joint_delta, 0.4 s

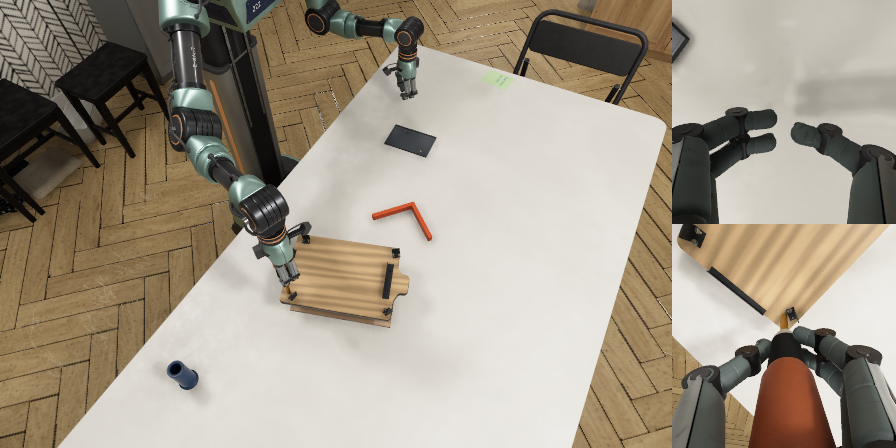R joints 34 43 63 35 -101 7, 519 -582 199, 1 -2 -100, 90 -44 2, 18, tips 0 -19 145, 12 16 146, -12 18 146. L joints 1 3 100 3 -101 -40, 423 254 45, 0 1 -100, -76 66 1, 11, tips 0 14 130, 12 -14 131, -12 -14 131. Torso joints 780. Base. Camera 905 -901 1088, -32 45 -83, 86 52 -5

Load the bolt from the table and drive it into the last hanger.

R492510504520504057485t500531484i500477489m500472486 L500500500500500500499i500500500m500501500 B500500500
